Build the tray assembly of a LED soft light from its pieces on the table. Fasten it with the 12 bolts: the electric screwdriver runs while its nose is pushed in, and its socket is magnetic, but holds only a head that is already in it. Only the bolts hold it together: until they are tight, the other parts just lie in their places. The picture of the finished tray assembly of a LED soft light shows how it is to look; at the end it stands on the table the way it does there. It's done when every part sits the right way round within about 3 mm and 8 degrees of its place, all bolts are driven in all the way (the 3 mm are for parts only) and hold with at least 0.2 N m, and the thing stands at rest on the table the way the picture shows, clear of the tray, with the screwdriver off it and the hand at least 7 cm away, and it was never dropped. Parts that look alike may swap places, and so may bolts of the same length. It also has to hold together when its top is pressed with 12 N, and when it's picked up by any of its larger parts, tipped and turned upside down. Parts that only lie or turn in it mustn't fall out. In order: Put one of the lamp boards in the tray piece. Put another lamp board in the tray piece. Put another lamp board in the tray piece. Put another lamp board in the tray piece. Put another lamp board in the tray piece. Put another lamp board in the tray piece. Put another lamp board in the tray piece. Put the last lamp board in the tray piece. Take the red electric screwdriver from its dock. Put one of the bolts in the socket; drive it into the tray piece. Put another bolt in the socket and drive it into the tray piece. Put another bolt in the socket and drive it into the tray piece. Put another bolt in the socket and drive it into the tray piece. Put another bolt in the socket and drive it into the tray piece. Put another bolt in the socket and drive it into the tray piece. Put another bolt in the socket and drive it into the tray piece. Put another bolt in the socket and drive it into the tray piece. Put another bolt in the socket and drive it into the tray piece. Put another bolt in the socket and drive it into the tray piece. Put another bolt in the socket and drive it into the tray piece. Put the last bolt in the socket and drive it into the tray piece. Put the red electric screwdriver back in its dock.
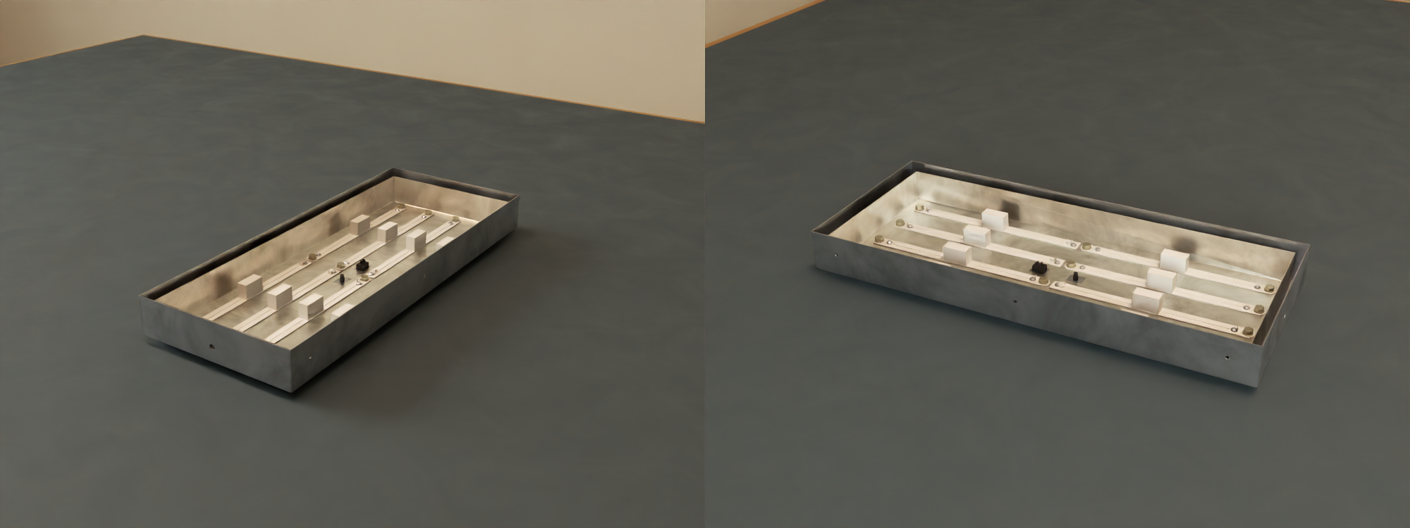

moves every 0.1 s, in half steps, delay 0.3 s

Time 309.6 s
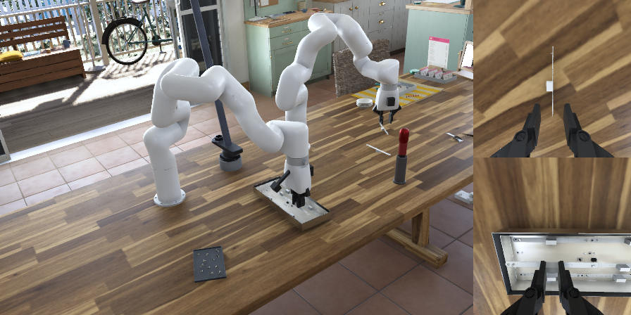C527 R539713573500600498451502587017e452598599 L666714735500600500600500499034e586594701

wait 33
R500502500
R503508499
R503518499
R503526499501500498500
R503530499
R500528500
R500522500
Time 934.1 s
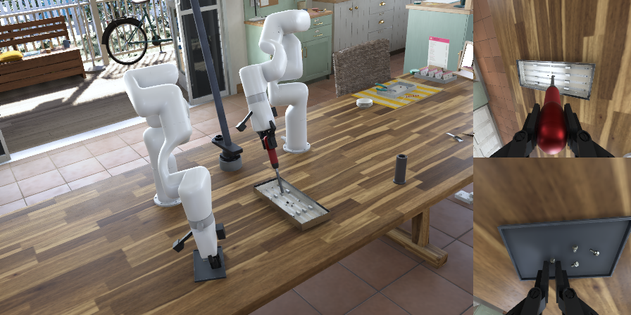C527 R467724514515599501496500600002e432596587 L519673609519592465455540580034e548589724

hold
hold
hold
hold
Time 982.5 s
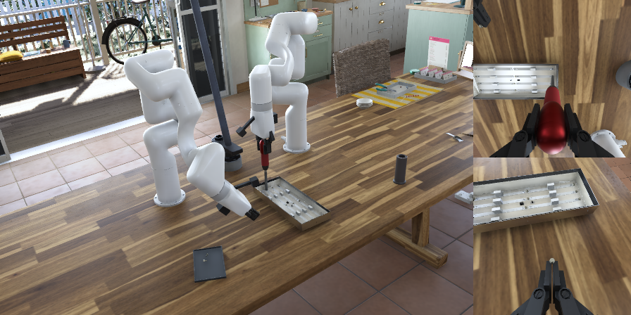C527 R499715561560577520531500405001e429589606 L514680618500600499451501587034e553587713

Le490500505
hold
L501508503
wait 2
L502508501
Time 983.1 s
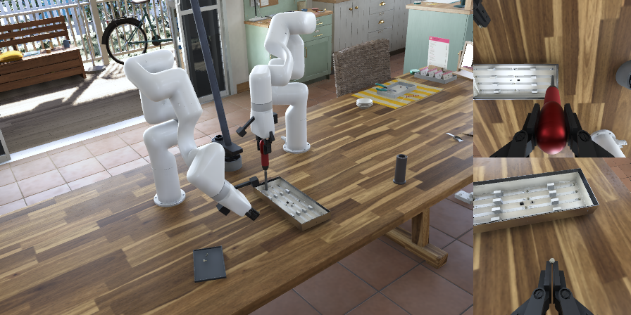C527 R499715561560577520531500405001e429589606 L514680618500600499451501587034e552587713

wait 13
L502506501
L502502501
L505498496502498501500
L509498489507498504500
L516500477514500508500
L519502465522500511500
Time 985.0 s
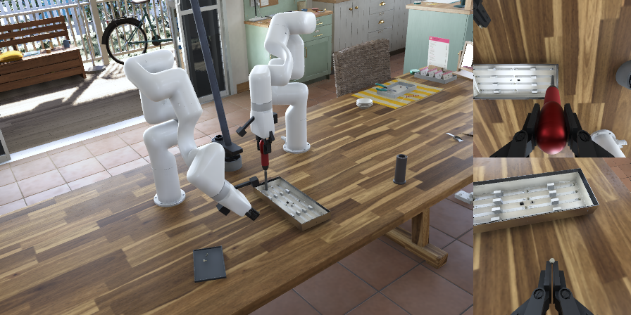C527 R499715561560577520531500405001e429589606 L514679618500600499451501587034e552587713

L524504456527500514500
L528508454527500516500
L527510455526500515500
L525510459525500513500
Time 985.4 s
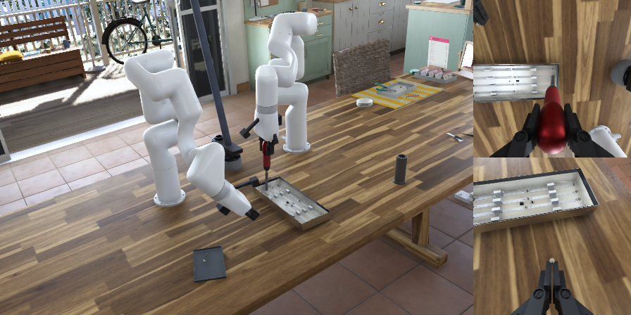C527 R499715561560577520531500405001e429589606 L517680612493599512451486586034e552587699

L519506469515500509500
L514498480507500504500
L509482485503500499500
L507468485
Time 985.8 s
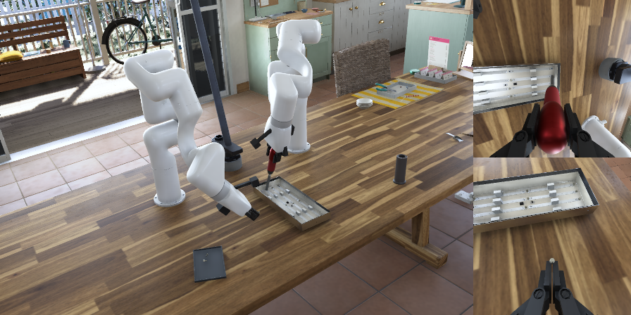C527 R499715561560577520531500405001e429589606 L523682603481593532454463581034e553592682

L508462484
L510458483
L506466490
L503482495
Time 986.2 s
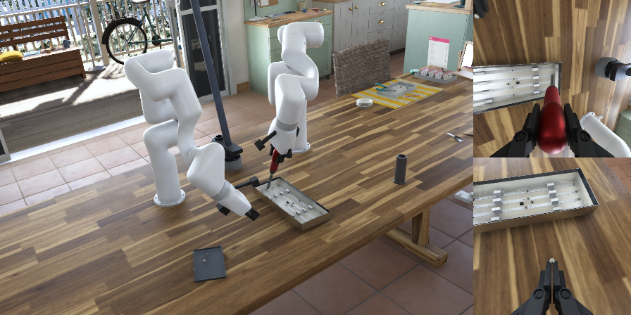C527 R499715561560577520531500405001e429589606 L525678599480592534454461580034e553593680

hold
hold
hold
hold
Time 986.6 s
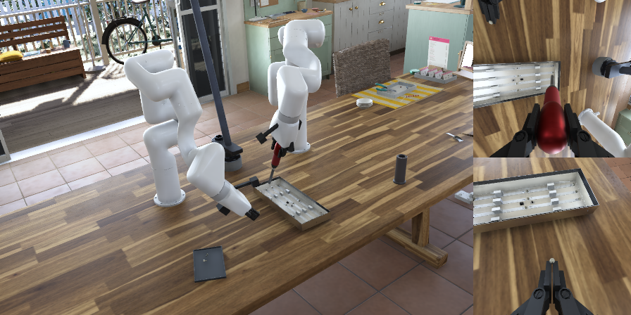C527 R499715561560577520531500405001e429589606 L526672597480592534454461580034e553593679

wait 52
L501498498
L501496494500494500500
L499490486497486498500
L497484477495474497500
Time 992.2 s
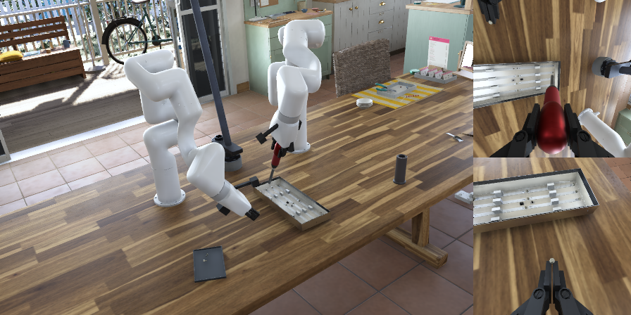C527 R499715561560577520531500405001e429589606 L526673597480592534454461580034e553593679

L496478467491464495500
L497476458491456495500
L496472453490450497500
L495472450489446498500
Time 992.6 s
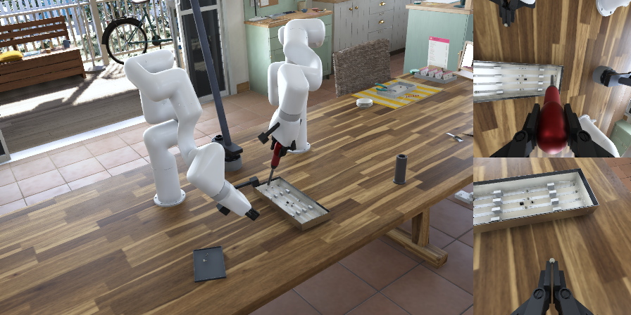C527 R499715561560577520531500405001e429589606 L526670593477594526439465572034e554593680

L496472449490444501500
L496476449491444504500
L496480449491446504500
L495486455492450505500
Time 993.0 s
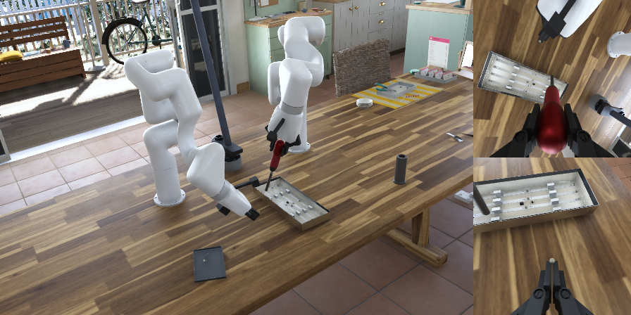C527 R499715561560577520531500405001e429589606 L525665582472595510416470545034e554592681

L493492461495458509500
L494500471496468507500
L493506480497480505500
L492508490498490503500
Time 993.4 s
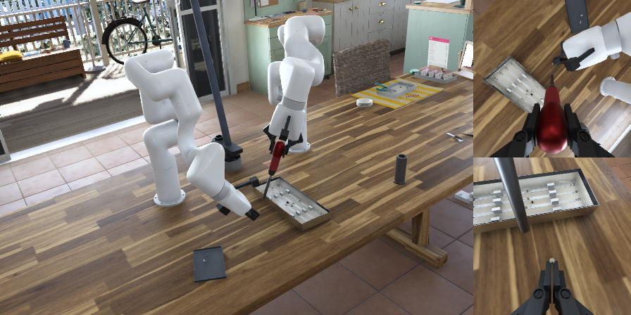C527 R499715561560577520531500405001e429589606 L524662573468595495406469516034e553592682

L496506495
hold
hold
hold
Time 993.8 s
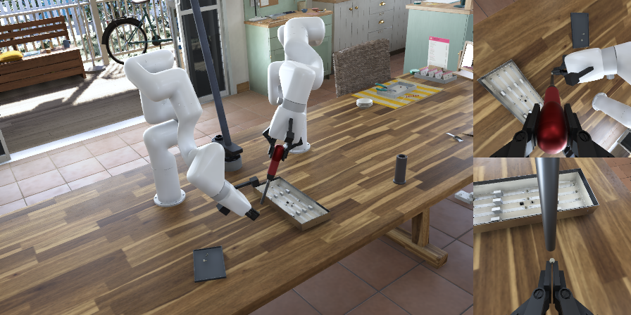C527 R499715561560577520531500405001e429589606 L522663569466593489406466503034e553592682

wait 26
R503490502
R510476503
R511472504
R507480504
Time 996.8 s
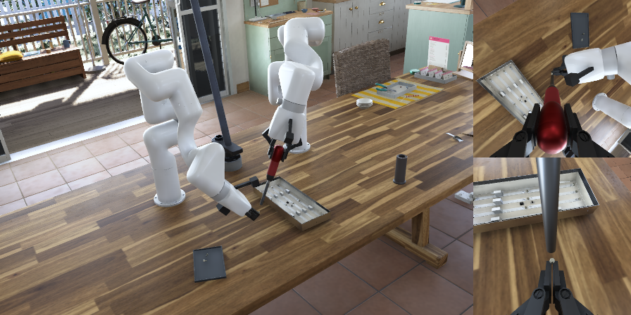C527 R499715561560577520531501405001e428589606 L522663569466593489406466504034e553592681

R505486503
R503488502
R502492501
R502496501
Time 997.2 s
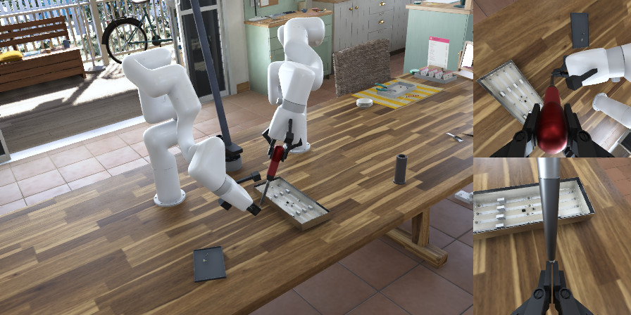C527 R501710562560577520531500405001e426588610 L522663569466593489406466504034e553592681

hold
R500498500
R500498500
hold
L500500500
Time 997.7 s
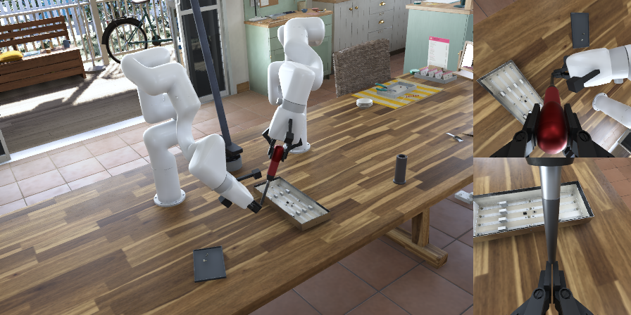C527 R502708562560577520531500405001e425588611 L522663569466593489406466504034e553592681

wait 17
L500500500498504499500
L500500500494516499500
L500500500486536496500
L500500500478560494500
L498500499471578490500
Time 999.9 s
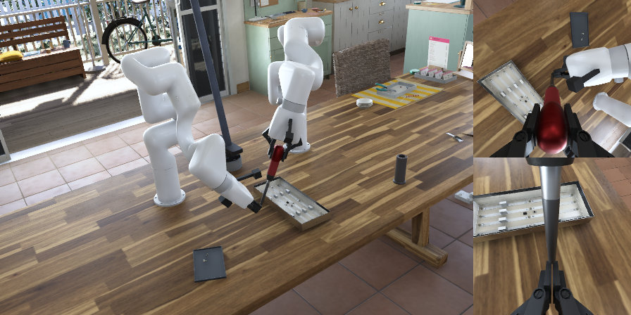C527 R502708562560577520531500405001e425588611 L522663569466593489406467507034e553592682

L498500499468586490500
L500500500468586490500
L500500500468586490500
R500500500 L499498502468588490500
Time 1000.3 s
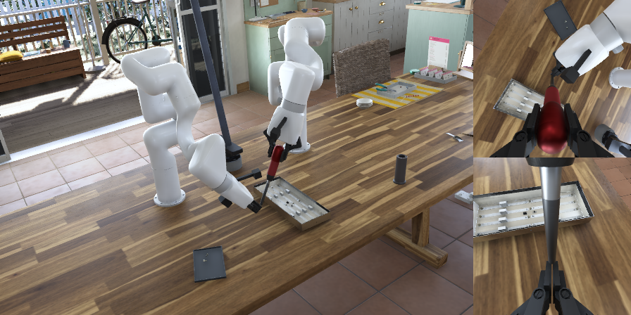C527 R502708562560577520531500405001e425588611 L522663569466593489424480562034e554592681

L500498500468588490500
L500500500468588490500
L498500499468586490500
L498502499475574492500
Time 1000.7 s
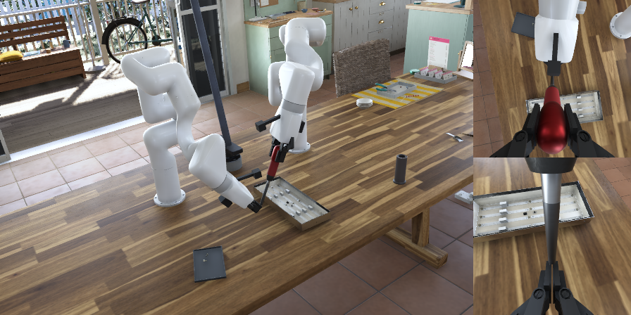C527 R502708562560577520531500405001e425588611 L522663569466593489479504598034e555592681

L500502500486542496500
hold
hold
hold
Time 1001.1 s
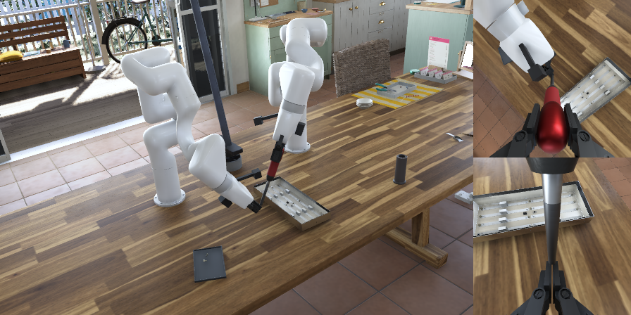C527 R502708562560577520531500405001e425588611 L522664569466593489528522593034e556592681

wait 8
R500498500500500500505
R501500498500500500503
hold
R498496499
